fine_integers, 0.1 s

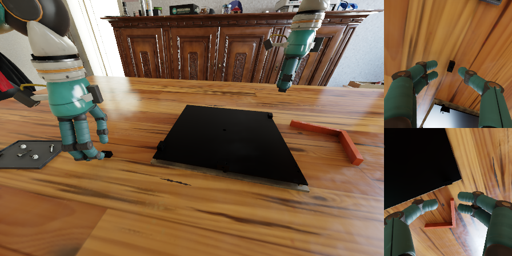R 582 -304 872, 0 0 -100, 80 -59 0, 32, tips 0 -25 129, 12 24 131, -12 23 130. L 444 188 800, 0 0 -100, 100 8 0, 37, tips 0 28 145, 12 -27 146, -12 -26 147. Base. Camera 193 -6 1000, 84 -6 -54, -7 -100 0
58220,-30436,87214,-28034,-14161,54,3187,0,-2543,12928,1152,2372,13071,-1152,2334,13021,44378,18781,79964,-21287,-23070,-40,3736,0,2762,14526,1151,-2724,14636,-1152,-2644,14655,0,0,0

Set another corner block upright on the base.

58220,-30438,87195,-28033,-14166,57,3207,0,-2557,12945,1152,2362,13079,-1152,2344,12983,44380,18772,79964,-16724,-26559,-32,3697,0,2707,14511,1152,-2624,14636,-1152,-2575,14672,-3,-2,0
